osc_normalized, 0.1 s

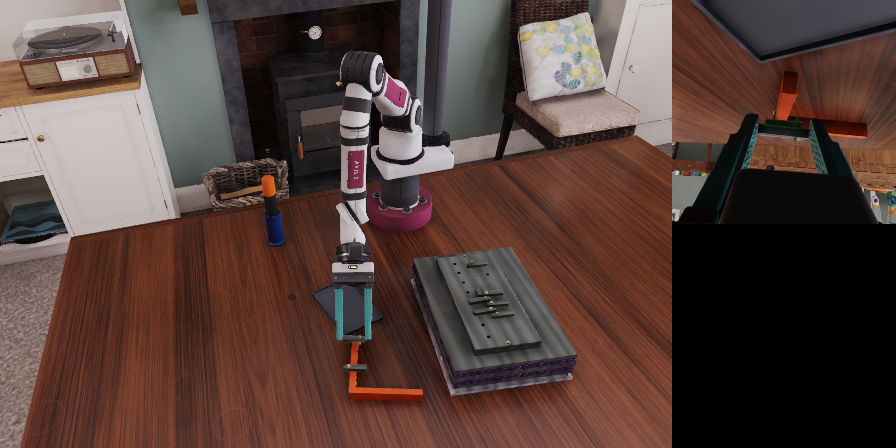R 419 -243 806, 73 -22 -64, 28 96 0, 43. Camera 1127 -416 1604, -79 17 -59, 25 97 -5

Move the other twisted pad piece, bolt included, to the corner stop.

[0.006, -0.003, -0.013, 0.000, 0.000, 0.000, 0.05]
